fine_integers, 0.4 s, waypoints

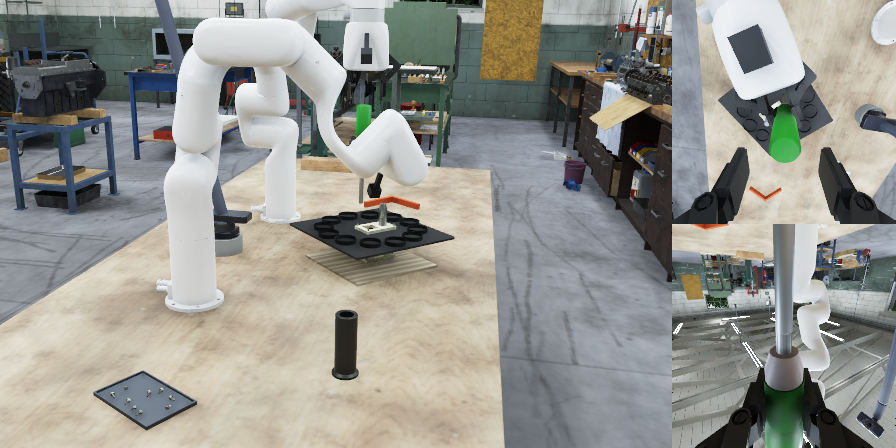R 380 -70 321, -50 87 0, -87 -50 0, 29. L 381 -70 442, 0 0 -100, -98 -17 0, 65. Camera 630 -1581 596, -19 94 -29, 98 21 2
37979,-7018,32099,-15795,9166,15846,2870,38060,-7019,44229,24060,-20173,74,6499

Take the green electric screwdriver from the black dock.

37978,-7016,32151,-15798,9164,15846,30,37898,-6938,38200,24063,-20180,88,5020
